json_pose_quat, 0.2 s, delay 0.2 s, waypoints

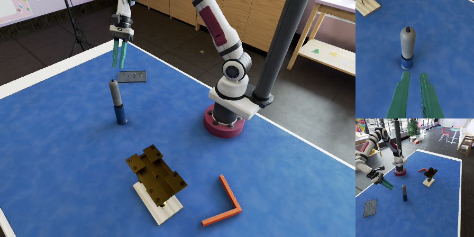R 226 -382 224, 52 27 -81, 50 -87 3, 16. Camera 628 296 724, -51 -46 -73, -68 73 2
{"arm": {"position": [0.226, -0.382, 0.224], "rotation": [0.063, -0.919, -0.251, -0.298], "gripper": 0.016}}

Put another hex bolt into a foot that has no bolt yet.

{"arm": {"position": [0.179, -0.451, 0.171], "rotation": [0.029, -0.946, -0.258, -0.196]}}
